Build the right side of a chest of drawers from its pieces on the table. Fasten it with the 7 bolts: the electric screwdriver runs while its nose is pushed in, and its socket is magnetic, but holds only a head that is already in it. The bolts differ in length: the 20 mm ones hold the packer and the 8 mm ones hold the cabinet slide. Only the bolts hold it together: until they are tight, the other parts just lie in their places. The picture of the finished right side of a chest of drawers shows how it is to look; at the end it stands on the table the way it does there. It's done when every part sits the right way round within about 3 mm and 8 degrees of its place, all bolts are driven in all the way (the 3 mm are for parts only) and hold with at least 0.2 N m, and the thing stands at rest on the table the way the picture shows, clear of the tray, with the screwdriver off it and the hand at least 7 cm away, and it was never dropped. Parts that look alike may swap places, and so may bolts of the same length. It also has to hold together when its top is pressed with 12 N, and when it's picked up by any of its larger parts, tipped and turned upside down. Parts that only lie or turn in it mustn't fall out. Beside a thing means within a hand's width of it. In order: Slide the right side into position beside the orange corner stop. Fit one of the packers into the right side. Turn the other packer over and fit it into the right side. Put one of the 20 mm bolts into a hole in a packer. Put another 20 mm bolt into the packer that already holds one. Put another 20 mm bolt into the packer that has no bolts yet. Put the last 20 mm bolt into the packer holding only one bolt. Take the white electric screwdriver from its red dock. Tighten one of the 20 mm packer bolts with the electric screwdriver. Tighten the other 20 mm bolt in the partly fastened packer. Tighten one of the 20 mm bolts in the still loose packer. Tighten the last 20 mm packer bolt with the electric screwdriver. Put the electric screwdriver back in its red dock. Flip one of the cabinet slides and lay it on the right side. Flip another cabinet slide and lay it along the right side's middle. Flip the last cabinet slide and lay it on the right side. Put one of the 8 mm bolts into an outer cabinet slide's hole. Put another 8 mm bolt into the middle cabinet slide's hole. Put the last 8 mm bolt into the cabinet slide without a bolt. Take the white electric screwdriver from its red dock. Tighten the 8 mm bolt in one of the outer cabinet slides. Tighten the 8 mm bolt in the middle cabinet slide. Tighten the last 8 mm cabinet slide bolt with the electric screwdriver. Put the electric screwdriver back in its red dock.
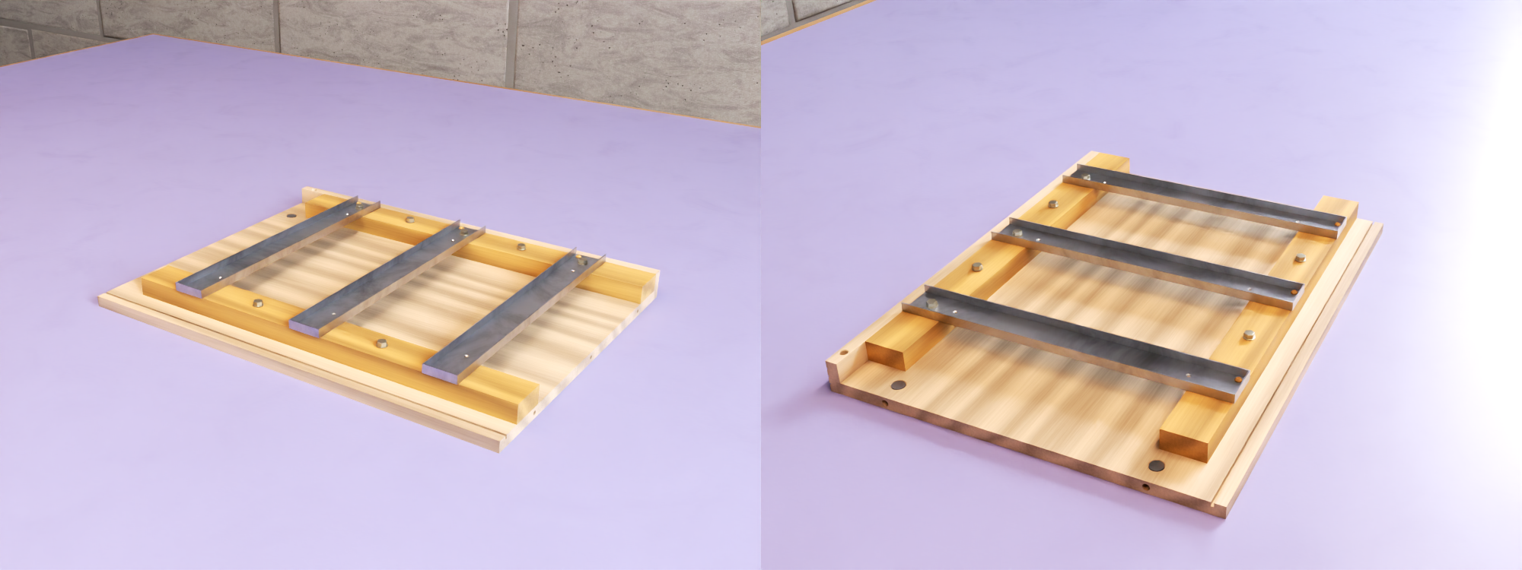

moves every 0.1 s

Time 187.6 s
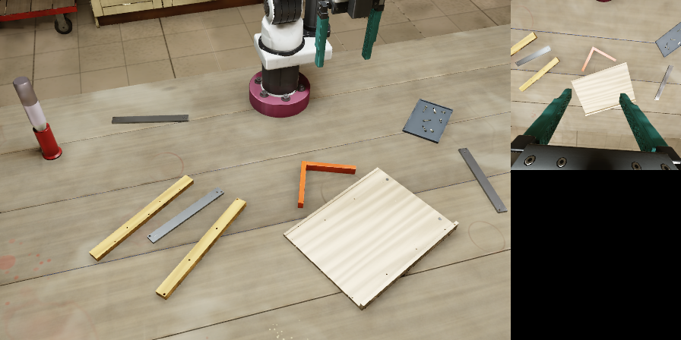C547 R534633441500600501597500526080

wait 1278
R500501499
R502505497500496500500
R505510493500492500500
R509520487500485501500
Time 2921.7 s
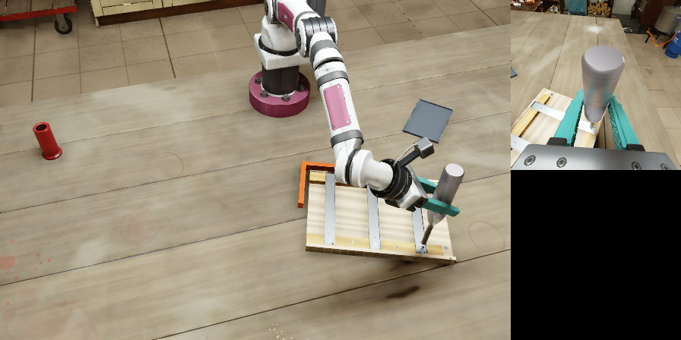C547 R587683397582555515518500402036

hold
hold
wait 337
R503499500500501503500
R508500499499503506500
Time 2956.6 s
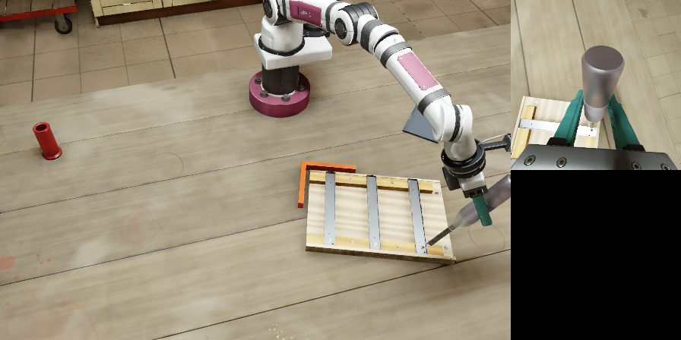C547 R605690395549587494493497400036

R502503499
hold
R500499500
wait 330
R499499501
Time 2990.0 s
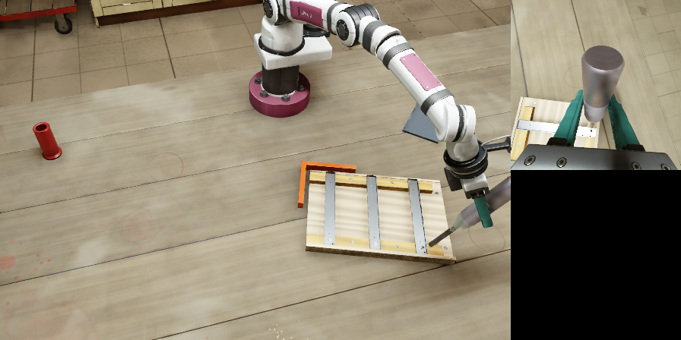C547 R605691395548588493492496400036

R498500501499500500500
R497500502497500500500
R496501504495499500500
R496501506495498500500
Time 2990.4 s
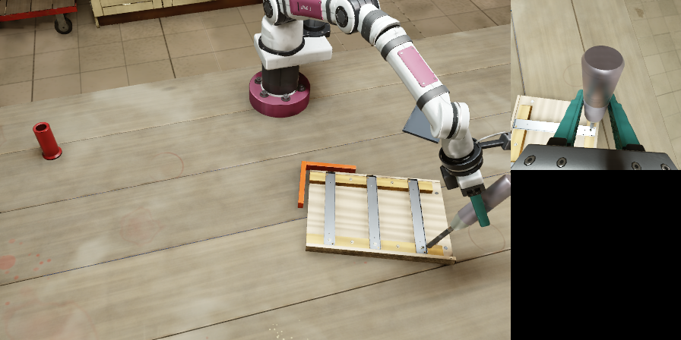C547 R604692396548587489493491401036

R495501507495498500500
R495500507496499501500
R496500505497500501500
R498500503498500500500
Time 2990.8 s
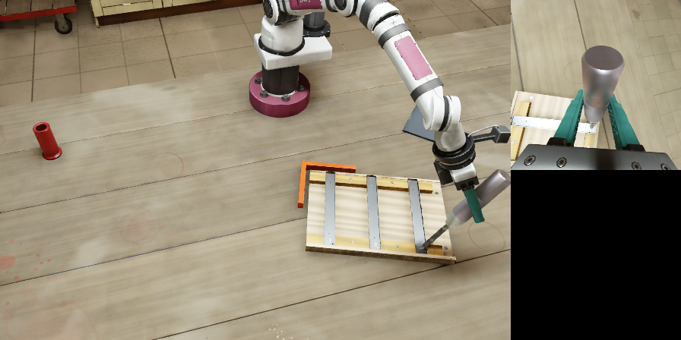C547 R602692398548586485494486401036

hold
hold
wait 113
R499500500
R499501500
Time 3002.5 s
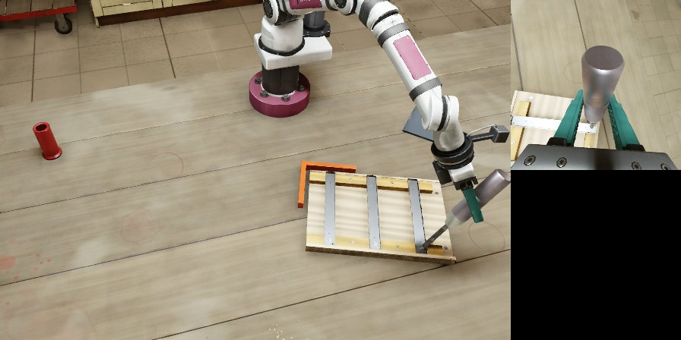C547 R602693399548586484495485401036

hold
hold
hold
hold
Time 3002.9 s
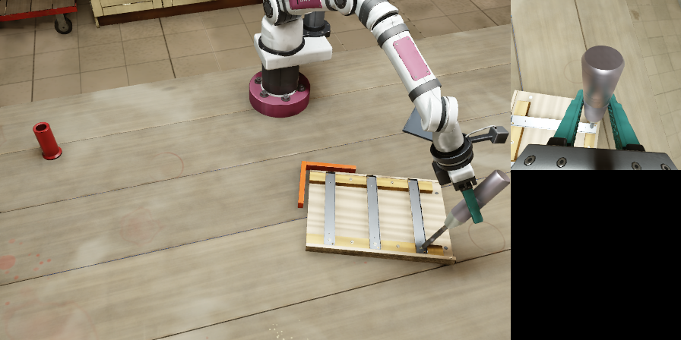C547 R602693399548586484495485401036

hold
hold
hold
hold
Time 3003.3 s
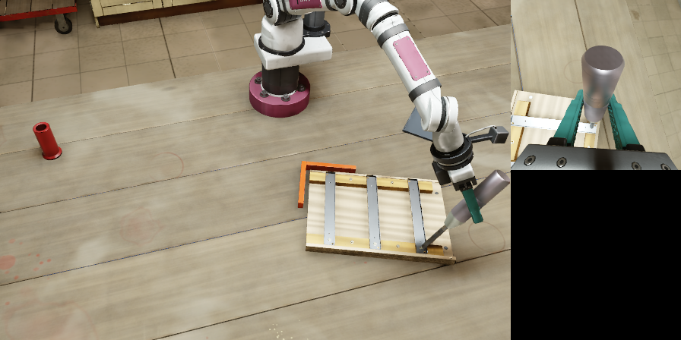C547 R602693399548586484495485401036

hold
hold
hold
hold
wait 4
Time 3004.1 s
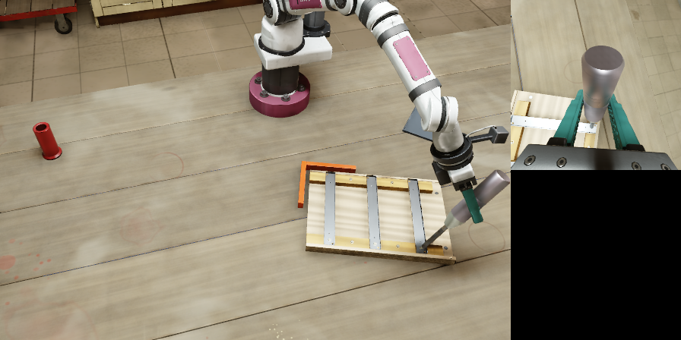C547 R602693399548586484495485401036

hold
hold
hold
hold
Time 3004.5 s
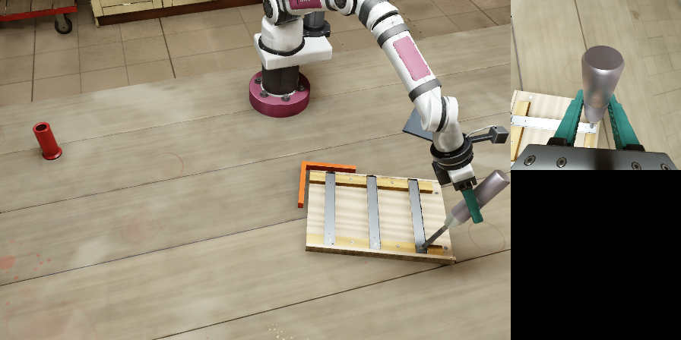C547 R602693399548586484495485401036

hold
hold
hold
hold
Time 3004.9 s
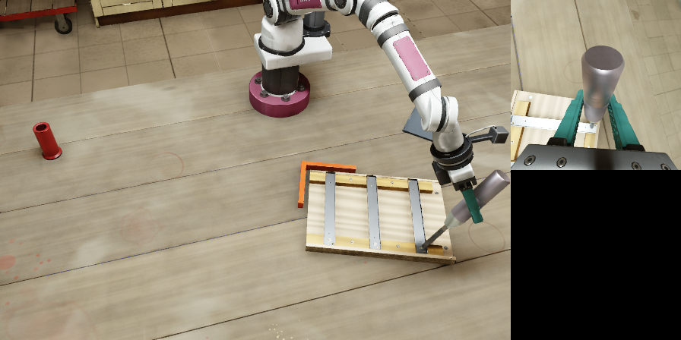C547 R602693399548586484495485401036

hold
hold
hold
hold
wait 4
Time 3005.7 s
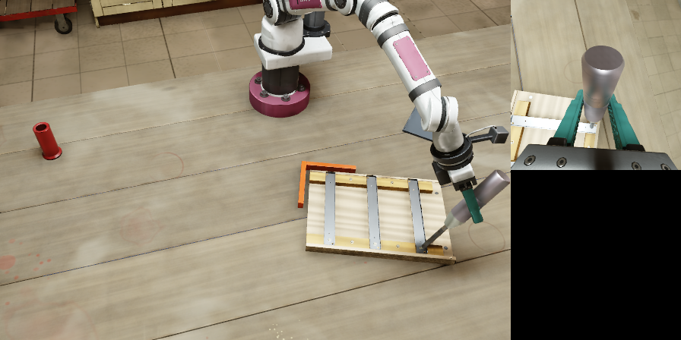C547 R602693399548586484495485401036

hold
hold
hold
hold
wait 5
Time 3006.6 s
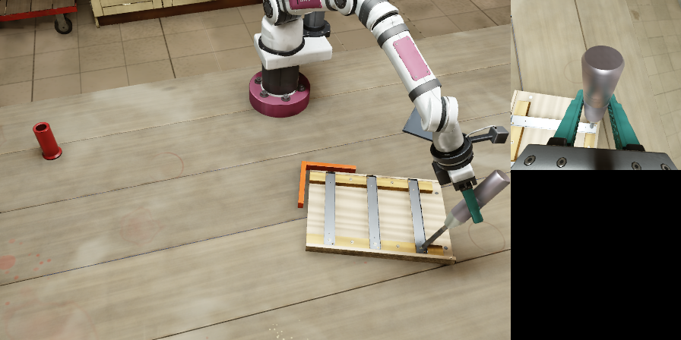C547 R602693399548586484495485401036

hold
hold
hold
hold
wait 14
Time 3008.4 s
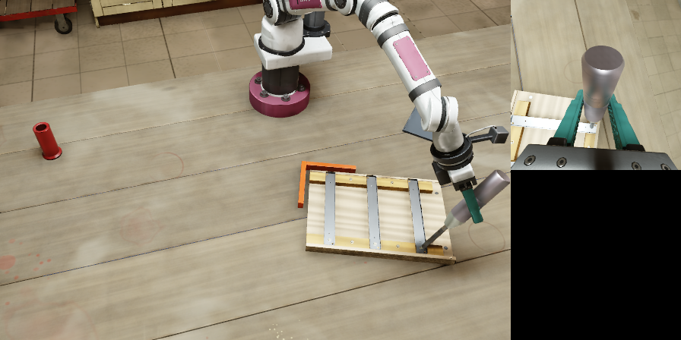C547 R602693399548586484495485401036

hold
hold
hold
hold
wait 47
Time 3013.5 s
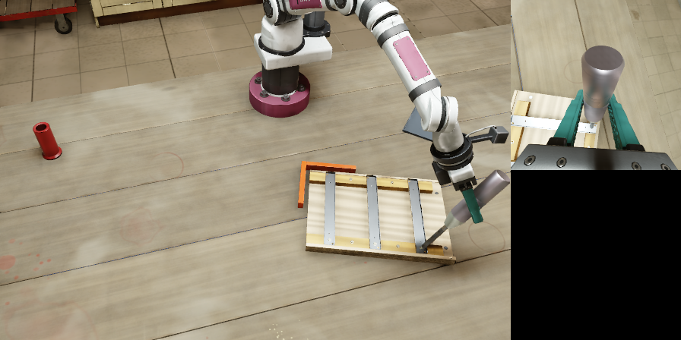C547 R602693399548586484495485401036

R499500500
R499501500
hold
hold
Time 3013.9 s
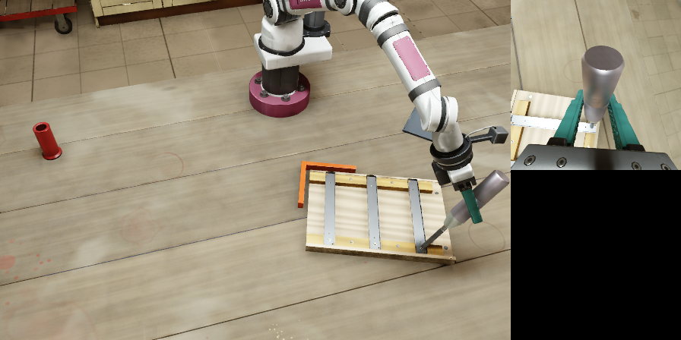C547 R602693399548586484495485401036

hold
hold
hold
hold
R500500500
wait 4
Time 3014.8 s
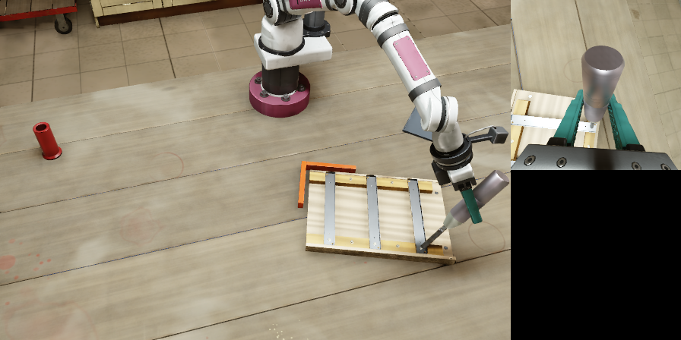C547 R602693399548586484495485401036

hold
hold
hold
hold
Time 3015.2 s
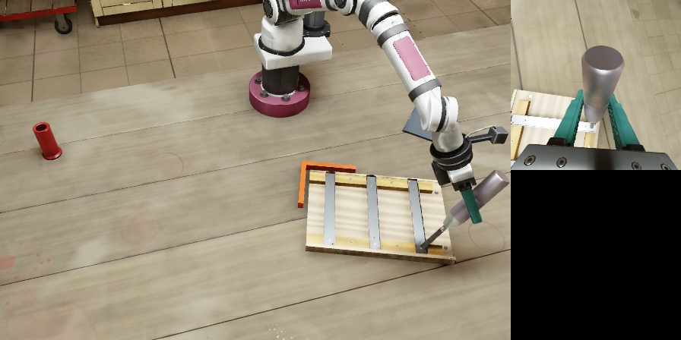C547 R602693399548587484495485401036

hold
hold
hold
hold
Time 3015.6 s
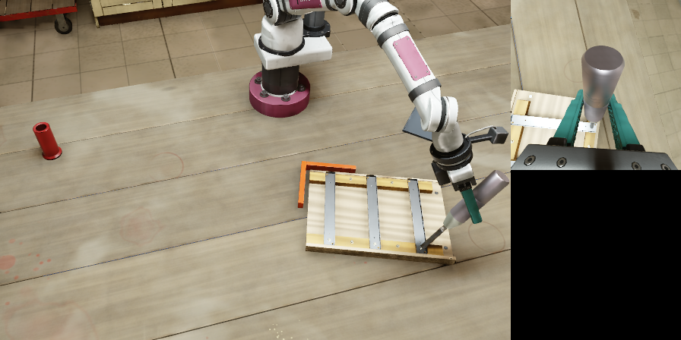C547 R602693399548586484495485401036

hold
hold
hold
hold
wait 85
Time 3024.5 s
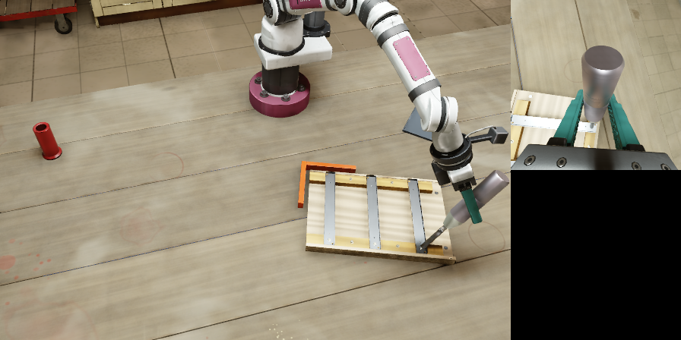C547 R602693399548586484495485401036

R499499500
R497497499501500497500
R494495499501500495500
R491493498502500492500
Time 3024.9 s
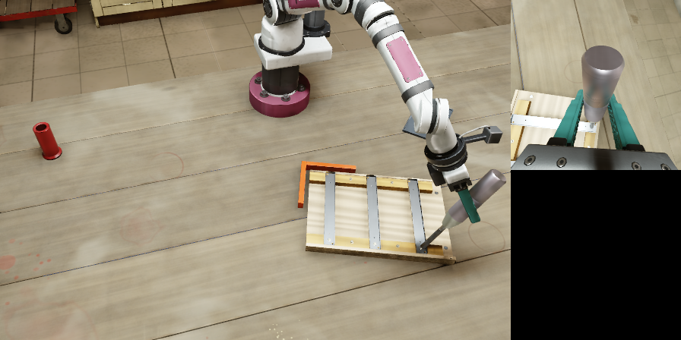C547 R600692398552584485494486401036

R488492497503500489500
R486491497503500487500
R484492497503500486500
R484493497503500487500
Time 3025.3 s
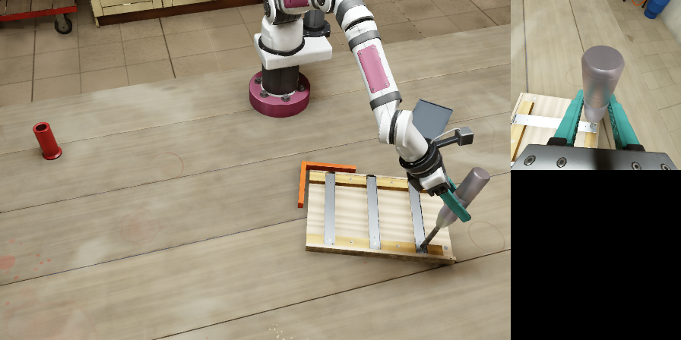C547 R594689397568572489492492401036

R484494497504500487500
R484495497504500487500
R484496496503500488500
R488497497502500491500
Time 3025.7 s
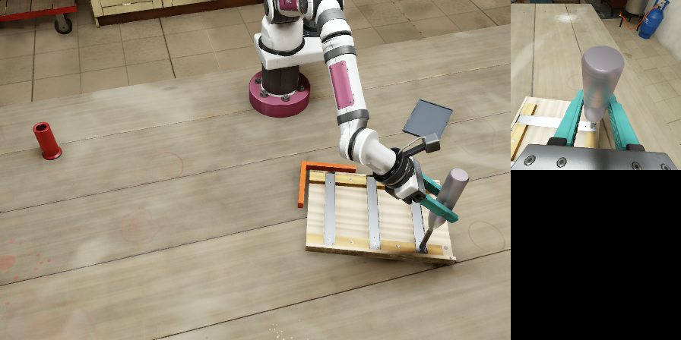C547 R588687396580559492491498400036

R492498498502500494500
R496499499501500497500
hold
hold
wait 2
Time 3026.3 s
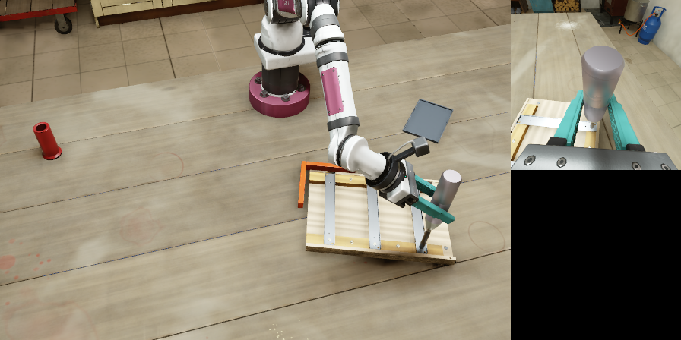C547 R587687395583555493491500400036

hold
hold
hold
hold
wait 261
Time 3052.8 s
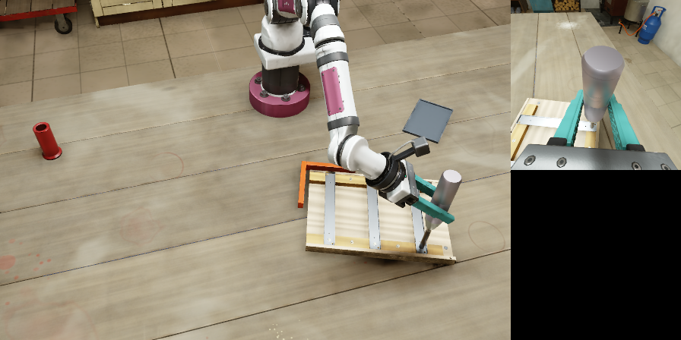C547 R587687395583556493491500400036

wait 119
R500502500
R500504500
hold
hold
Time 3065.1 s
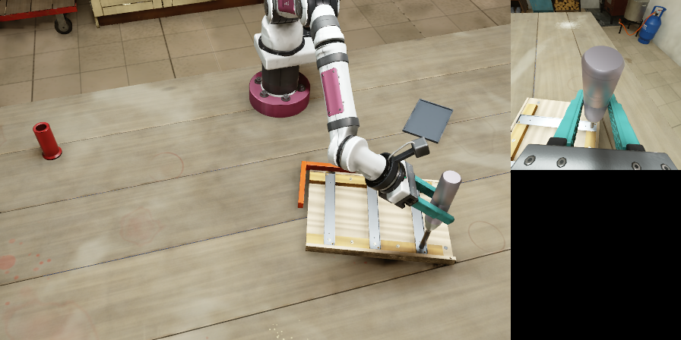C547 R587687395583556493491500400036

hold
hold
hold
hold
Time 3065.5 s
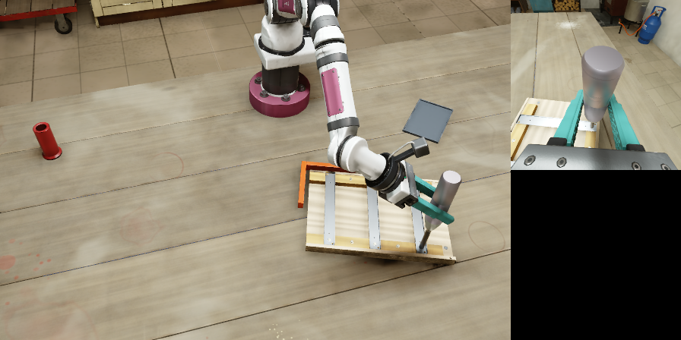C547 R587687395583556493491500400036

hold
hold
hold
hold
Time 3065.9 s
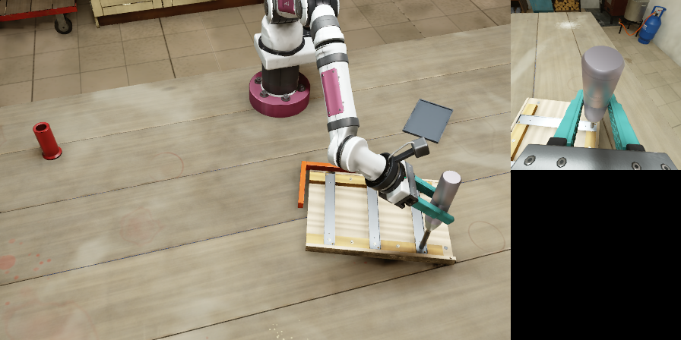C547 R587687395583556493491500400036

hold
hold
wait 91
R500503500
hold
